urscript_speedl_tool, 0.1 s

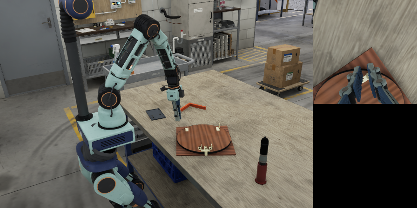R 78 785 1529, 9 100 -2, 40 -2 92, 14. Base. Camera 1635, -3 41 91, 100 6 0

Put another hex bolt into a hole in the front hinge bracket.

speedl(in_tool([0.161, 0.155, 0.011, -0.05, 0.12, -0.75]), a=5)
rq_move(229)
set_base([0.000, 0.000, 0.00])
